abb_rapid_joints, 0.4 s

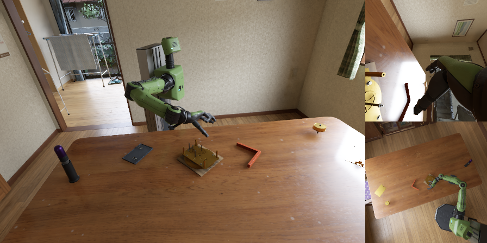R joints -16 107 83 56 30, 530 -425 900, 78 16 -61, -8 98 16, 96, tips 15 -12 123, 24 104 125, 6 106 125, -10 40 66. Torso joints 445. Base. Camera 829 -1216 1440, -43 74 -51, 88 47 -6
MoveAbsJ [-16.2,106.7,82.6,55.9,30.5], vmax, fine, tool0;
g_MoveTo 96.0;
Set_thumb [14.9,-11.9,123.1];
Set_index [23.6,104.4,124.8];
Set_middle [6.1,106.4,125.0];
Set_ring [-10.3,40.2,65.9];
Set_torso [445.3];
Set_base [0.0,0.0,0.0];

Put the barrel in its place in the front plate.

MoveAbsJ [-15.8,107.8,86.8,52.5,30.6], vmax, fine, tool0;
Set_thumb [14.9,-12.2,123.2];
Set_index [23.3,106.2,123.8];
Set_middle [6.1,106.6,125.0];
Set_ring [-10.2,40.2,66.0];
Set_base [106.7,8.5,9.2];
